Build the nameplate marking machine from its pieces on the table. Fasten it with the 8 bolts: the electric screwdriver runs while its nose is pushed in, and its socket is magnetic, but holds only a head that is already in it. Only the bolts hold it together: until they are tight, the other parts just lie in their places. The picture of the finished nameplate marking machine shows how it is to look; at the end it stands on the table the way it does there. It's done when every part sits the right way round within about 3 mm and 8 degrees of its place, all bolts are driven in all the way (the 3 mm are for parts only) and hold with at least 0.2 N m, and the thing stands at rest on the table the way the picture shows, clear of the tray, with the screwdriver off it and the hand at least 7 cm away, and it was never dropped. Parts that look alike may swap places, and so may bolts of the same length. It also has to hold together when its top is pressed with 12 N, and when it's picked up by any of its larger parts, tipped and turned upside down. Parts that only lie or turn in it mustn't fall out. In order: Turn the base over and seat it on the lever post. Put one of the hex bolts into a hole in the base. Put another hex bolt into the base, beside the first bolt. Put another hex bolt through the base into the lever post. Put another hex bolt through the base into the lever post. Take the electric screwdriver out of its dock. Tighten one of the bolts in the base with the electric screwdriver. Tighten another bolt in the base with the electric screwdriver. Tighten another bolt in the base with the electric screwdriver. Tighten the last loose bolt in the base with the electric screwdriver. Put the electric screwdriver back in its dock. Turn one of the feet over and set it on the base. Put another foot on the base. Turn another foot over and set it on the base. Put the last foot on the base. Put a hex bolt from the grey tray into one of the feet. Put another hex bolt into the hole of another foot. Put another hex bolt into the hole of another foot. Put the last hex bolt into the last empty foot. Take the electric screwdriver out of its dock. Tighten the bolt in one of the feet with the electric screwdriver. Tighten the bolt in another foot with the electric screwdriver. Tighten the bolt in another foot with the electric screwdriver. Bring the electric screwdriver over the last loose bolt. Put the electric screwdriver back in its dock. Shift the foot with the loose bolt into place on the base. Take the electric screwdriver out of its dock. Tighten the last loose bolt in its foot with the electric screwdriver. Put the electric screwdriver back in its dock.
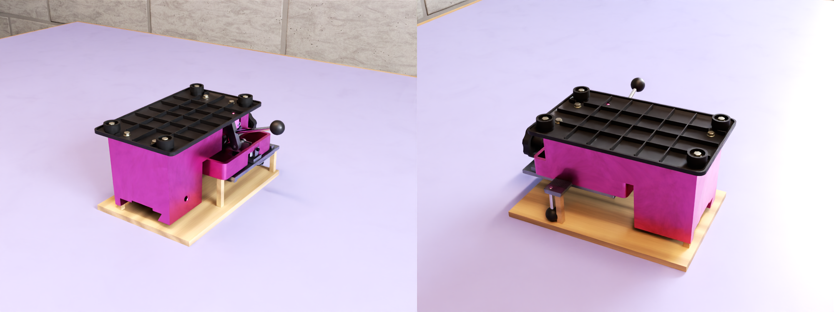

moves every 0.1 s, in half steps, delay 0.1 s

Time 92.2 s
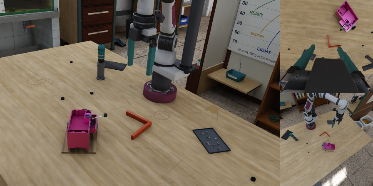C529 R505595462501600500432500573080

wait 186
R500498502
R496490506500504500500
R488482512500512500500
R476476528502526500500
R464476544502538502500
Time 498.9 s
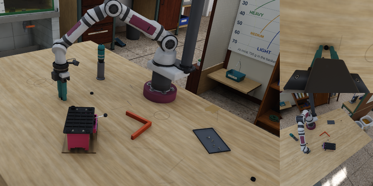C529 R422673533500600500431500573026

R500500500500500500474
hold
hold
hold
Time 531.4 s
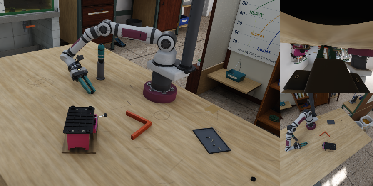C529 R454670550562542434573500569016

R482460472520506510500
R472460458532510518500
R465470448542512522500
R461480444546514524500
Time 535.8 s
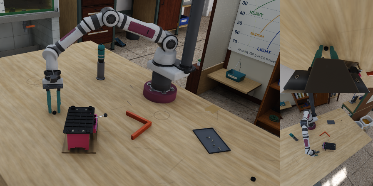C529 R420672501508594467597500523025

R502500498444500485500
R500498498444498485500
R500498498444500487500
R500498498446500487500
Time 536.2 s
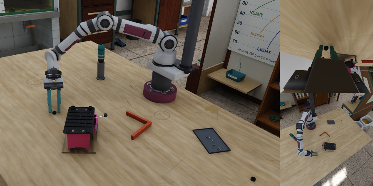C529 R420672501516572433597500523025

R500498498452500488500
R502500498460500490500
R502502498470500494500
R502502500478500496500
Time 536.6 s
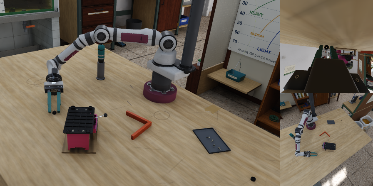C529 R420671501520544413597500523025

R502502500486500496475
hold
hold
hold
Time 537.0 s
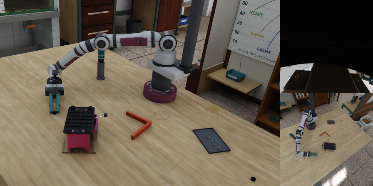C529 R421671501521534408597500523016

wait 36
R500498500
R500488500
R500474498502500502500
R506454486508496504500
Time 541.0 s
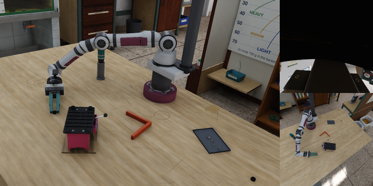C529 R421671501521534408597500523015

R514438472516492510500
R524432454528488516500
R533434440538486522500
R539440430544482526500
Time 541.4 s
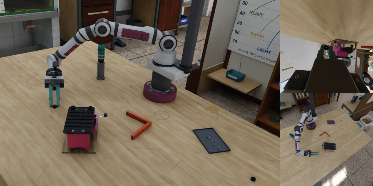C529 R423659495522546414596505527015

R541448428546480528500
R545454426546482528500
R547458426546482528500
R551466429546482528500
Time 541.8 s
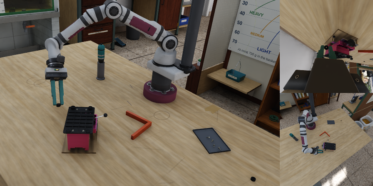C529 R432648480519575437590512541015

R553472431546482528500
R557474431546482528500
R557476433546482528500
R559480435546484528500
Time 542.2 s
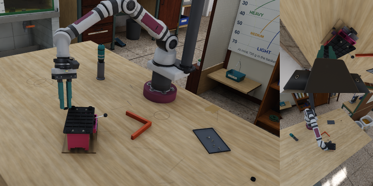C529 R443642465507595469581513557015

R561486437544484528500
R563496441544484528500
R561506447542484528500
R552514457536486522500
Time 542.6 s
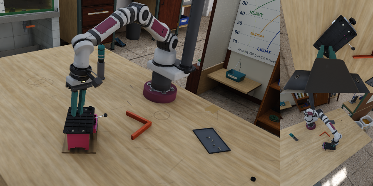C529 R456639452489599501571507570015

R542522468528490516500
R526526482518494510500
R512528492508496506500
R504522496
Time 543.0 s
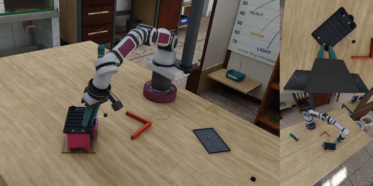C529 R465643445475595521565500576015

R500516498
hold
hold
R500500500
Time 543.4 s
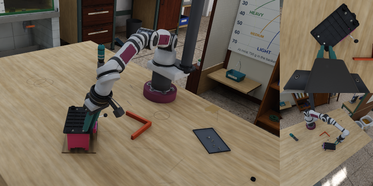C529 R465646444474594521564500577015

R500500500502500500500
hold
hold
hold
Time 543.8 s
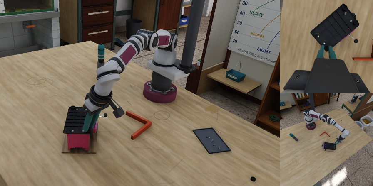C529 R465646444474594522564500577015

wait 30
R500504500
R498506500
R498506500
R500504500
hold
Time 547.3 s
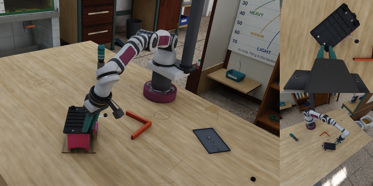C529 R465647444474594522564500577015

R500502500
R500502500
R500502498
hold
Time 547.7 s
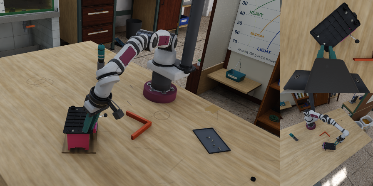C529 R465648444474594522564500577015

hold
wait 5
R502502500
hold
R500502500
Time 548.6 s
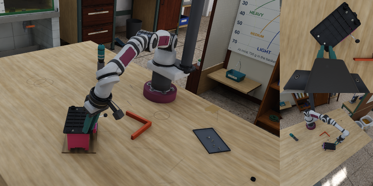C529 R465648444474594522564500577015

R500502500
hold
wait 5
R500502502500500500514
R500502502500500500506
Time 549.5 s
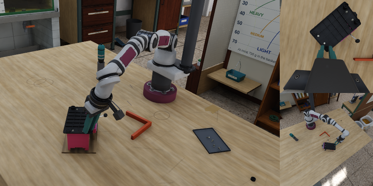C529 R465648444474594522564500577015

hold
hold
hold
hold
